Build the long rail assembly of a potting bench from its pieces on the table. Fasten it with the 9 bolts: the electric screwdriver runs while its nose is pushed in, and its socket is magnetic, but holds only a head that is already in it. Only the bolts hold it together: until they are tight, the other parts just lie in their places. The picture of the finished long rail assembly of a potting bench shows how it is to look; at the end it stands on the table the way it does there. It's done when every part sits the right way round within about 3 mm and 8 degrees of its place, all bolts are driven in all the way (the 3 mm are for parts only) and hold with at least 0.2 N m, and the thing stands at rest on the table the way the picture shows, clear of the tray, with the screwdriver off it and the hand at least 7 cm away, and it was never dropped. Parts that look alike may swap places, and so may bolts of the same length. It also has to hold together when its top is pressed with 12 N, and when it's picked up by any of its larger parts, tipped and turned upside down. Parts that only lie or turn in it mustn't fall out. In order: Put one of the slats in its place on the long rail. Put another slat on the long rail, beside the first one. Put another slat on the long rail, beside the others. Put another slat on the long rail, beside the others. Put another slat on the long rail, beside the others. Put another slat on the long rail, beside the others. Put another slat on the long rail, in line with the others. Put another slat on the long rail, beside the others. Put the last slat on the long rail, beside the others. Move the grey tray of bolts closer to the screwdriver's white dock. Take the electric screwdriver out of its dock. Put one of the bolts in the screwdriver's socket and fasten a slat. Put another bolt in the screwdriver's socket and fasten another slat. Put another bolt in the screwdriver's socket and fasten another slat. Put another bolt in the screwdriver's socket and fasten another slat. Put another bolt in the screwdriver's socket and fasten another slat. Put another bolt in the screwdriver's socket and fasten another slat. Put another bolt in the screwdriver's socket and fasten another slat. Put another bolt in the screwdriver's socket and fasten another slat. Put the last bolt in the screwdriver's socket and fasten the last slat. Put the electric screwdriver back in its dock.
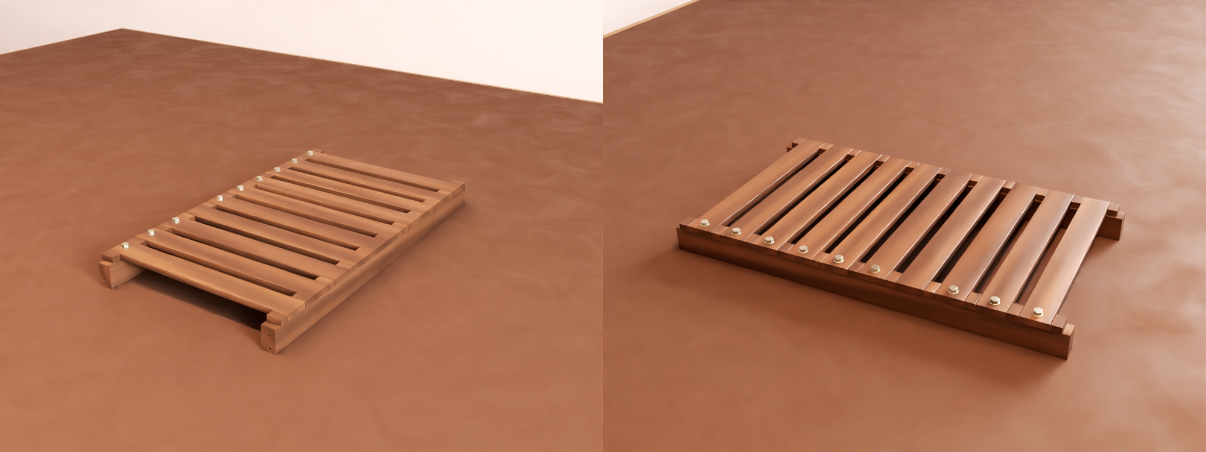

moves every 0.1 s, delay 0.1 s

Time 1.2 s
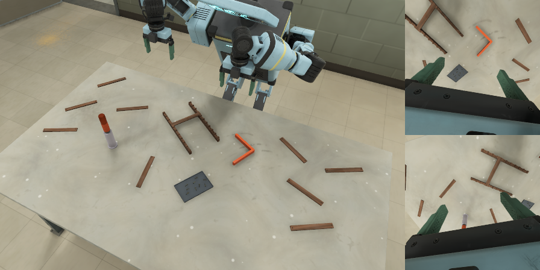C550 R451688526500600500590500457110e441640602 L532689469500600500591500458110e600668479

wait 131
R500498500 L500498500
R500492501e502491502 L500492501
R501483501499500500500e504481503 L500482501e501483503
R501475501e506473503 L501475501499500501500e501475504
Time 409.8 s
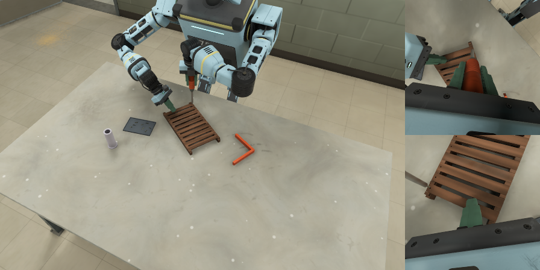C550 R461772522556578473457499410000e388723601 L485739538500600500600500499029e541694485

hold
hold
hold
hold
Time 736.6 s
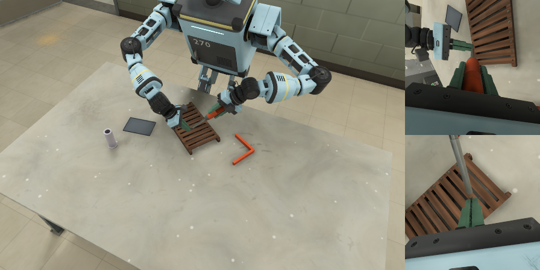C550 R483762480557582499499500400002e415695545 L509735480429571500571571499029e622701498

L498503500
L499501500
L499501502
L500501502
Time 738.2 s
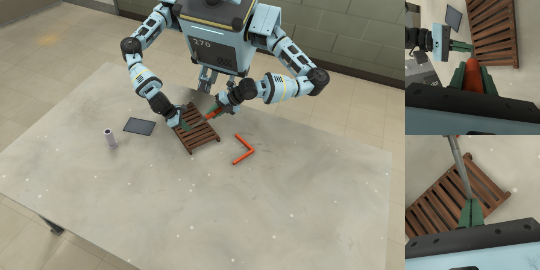C550 R482762480557582499499500400002e415695545 L507736480429571499571571499029e621702498

L499502499
L497504499
L495505499500500500500
L495505500
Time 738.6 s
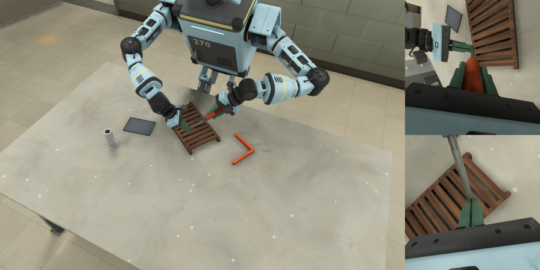C550 R482762480556583499499500400002e415695545 L507737480429571500571571499029e620702498

hold
L498501501
L501499501
L501497500
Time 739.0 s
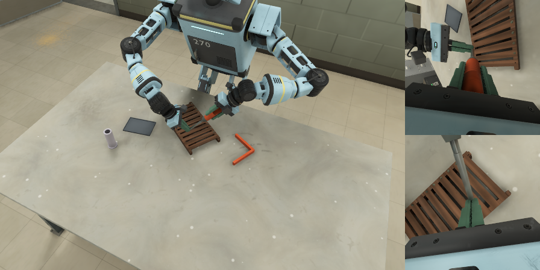C550 R482762480556583499499500400001e415695545 L507738480429571500571571499029e620702498

hold
hold
hold
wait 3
R501500501500500500516
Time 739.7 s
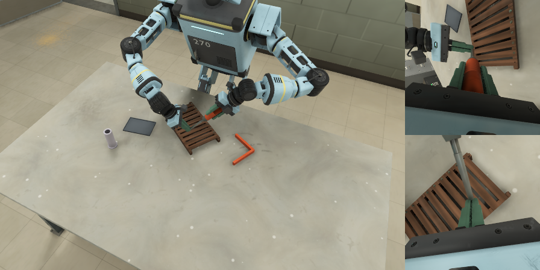C550 R483762480557582499499500400002e415695545 L507737480429571500571571499029e621702497

hold
hold
hold
hold
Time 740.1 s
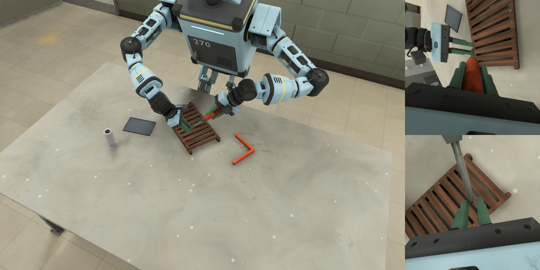C550 R483762480557582499499500400018e415694545 L507737480429571500571571499029e620702497

hold
L501499500
hold
L503497500
L505494500
L507491500500500497500
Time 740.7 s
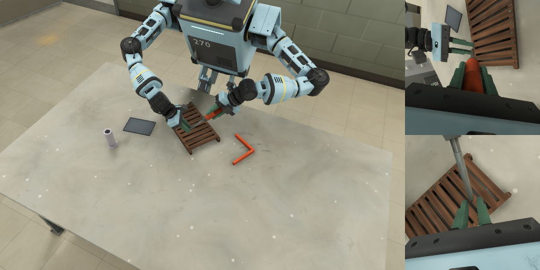C550 R483762480557582499499500400018e415694545 L508736480429571500571571499029e621701498

L510490499500500493500
L510491499500500488500
L510493500500500481500e482489484
R500501499 L508495500500500475500
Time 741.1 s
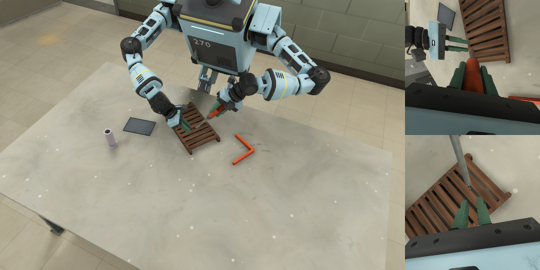C550 R483762480557582499499500400018e415695545 L512733480444583500583556499029e618698494

R501501497500502500500 L507495499499500472500
R505502492500507499482 L506497499499500471500
R511504485500513499500 L507498499499500473500
R517507479500519498500e511500493 L506500499500500477500
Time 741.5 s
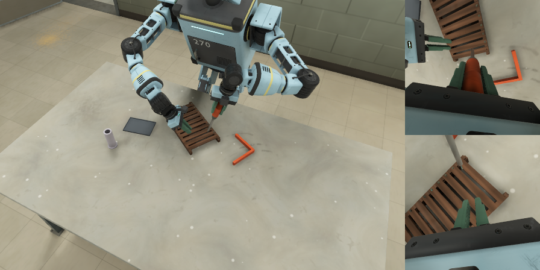C550 R485763477557582494489500401000e417695544 L515731480482598499598518499029e600693484

R521510474499523497500 L505503500500500483500
R519513476499521497500 L503505500500500490500
R514514482499516498500 L501505500
R507513489499510499500 L500504500500500499500
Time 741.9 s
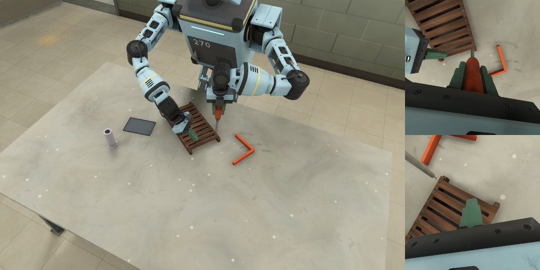C550 R492767468556580478462501407000e422696541 L517733479499600500600501499029e593692482

R503510496
R500506499
hold
hold
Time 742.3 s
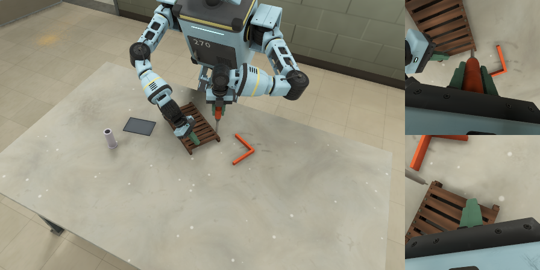C550 R494771466555579474457500410000e425699541 L517734479499600500600501499029e593693481

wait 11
R500501500
R500502500
R500504501
R500504500
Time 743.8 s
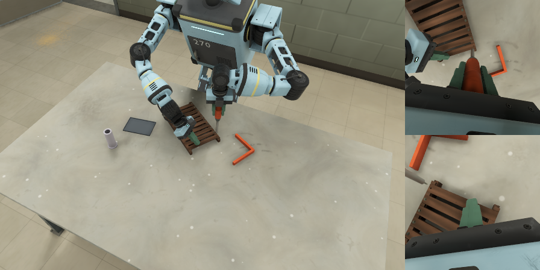C550 R494772466555579474457500410000e425699541 L517734479499600500600501499029e593693481

R500504500
R500504500
R500505500
hold
hold
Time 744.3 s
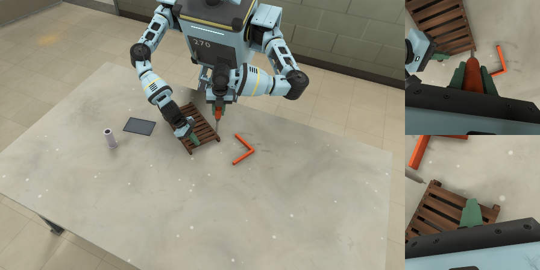C550 R494772466556579474457500410000e425700541 L517734479499600500600501499029e593693482

R500504500
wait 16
L500500500
L500503501
L501506502
L501509503
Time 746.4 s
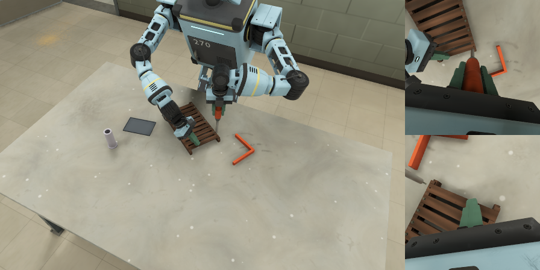C550 R494772466556579474457500410000e425700541 L517734480499600500600501499029e593693482

L501510503
L500508502
L500505501
L500503500
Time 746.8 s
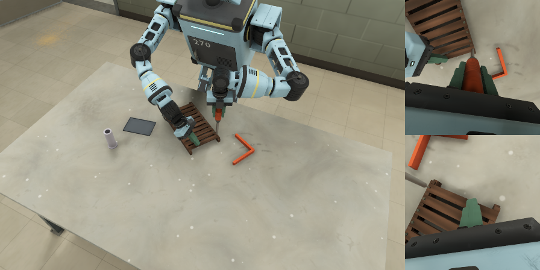C550 R494772466556579474457500410000e425700541 L517738481499600500600501499029e594695482

L500502499
hold
hold
hold
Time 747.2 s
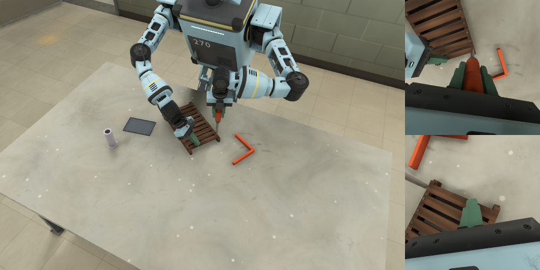C550 R494772466556579473457500410000e425700541 L517739481499600500600501499029e594695482

R500505500
hold
R500504500
L501502498
L502501498
R500505500 L503501497
L502502497499500499500
R500504500 L501500498
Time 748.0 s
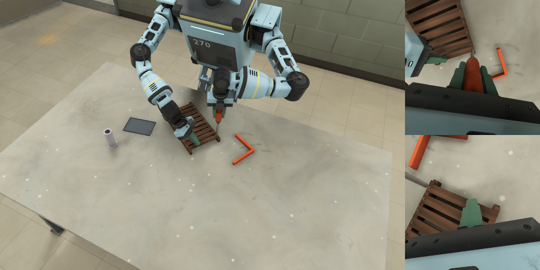C550 R494772466556579473457500410000e425700541 L518739480499600500600501499029e594696482

hold
L500499500
L498499501
hold
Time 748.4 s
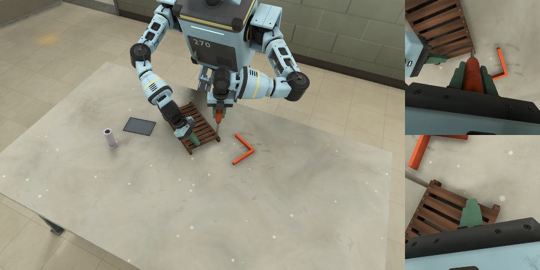C550 R494772466556579474457500410000e425700541 L517739481499600499600501499029e594696482

hold
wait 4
L500501500
L499503500
L499504500
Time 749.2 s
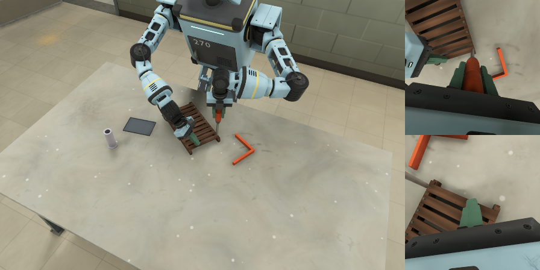C550 R494772466556579474457500410000e425700541 L517740481500600499600500499029e593696482

L500504500
L500503499
L500504499
hold
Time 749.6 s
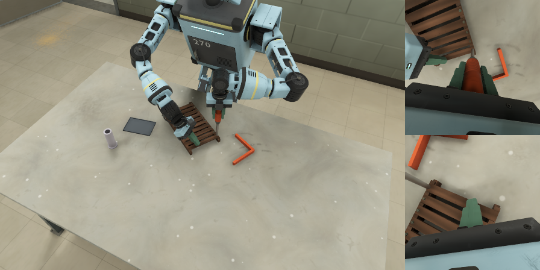C550 R494772466556579473457500410000e425700541 L517741481500600500600500499029e593696482

R500505500 L500504500
hold
L500504499
L500504499
